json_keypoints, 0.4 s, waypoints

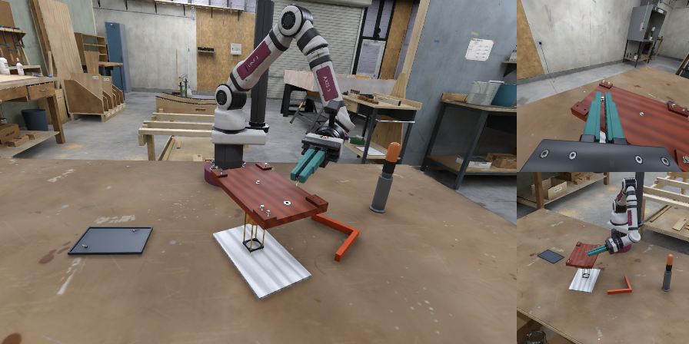R 456 109 211, 74 -62 -25, -64 -77 -2, 6. Camera 910 -54 407, -91 16 -38, 15 99 7
{"arm": {"points": [367.0, 183.0, 241.1, 464.7, 118.5, 211.6, 447.9, 98.6, 211.1]}}

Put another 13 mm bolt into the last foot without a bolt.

{"arm": {"points": [389.0, 207.0, 238.0, 484.9, 140.5, 208.5, 472.0, 125.2, 208.1]}}
